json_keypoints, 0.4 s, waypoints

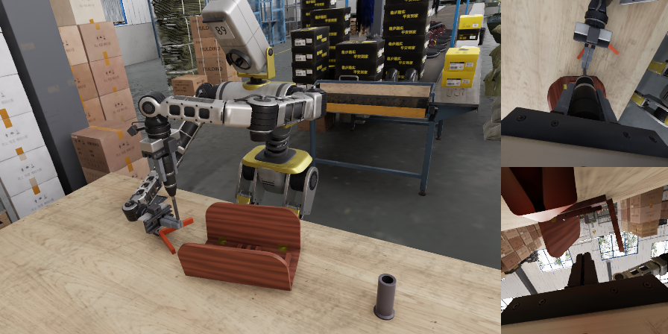R 489 -57 854, -2 100 0, -100 -2 0, 2. L 489 -47 1039, 0 -1 -100, -100 -2 0, 38. Base. Camera 1087 664 1462, -74 -52 -43, -53 84 -10
{"right": {"points": [491.5, -176.6, 854.7, 500.1, -56.3, 854.3, 477.6, -56.8, 854.3]}, "left": {"points": [489.4, -46.3, 1159.1, 460.6, -47.8, 1039.2, 518.1, -46.4, 1039.1]}, "base": [0.0, 0.0, 0.000]}

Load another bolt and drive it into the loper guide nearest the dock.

{"right": {"points": [491.5, -176.3, 864.6, 501.5, -56.0, 864.3, 476.2, -56.6, 864.2]}, "left": {"points": [488.7, -46.9, 1160.5, 479.1, -47.5, 1040.5, 499.0, -46.9, 1040.6]}}
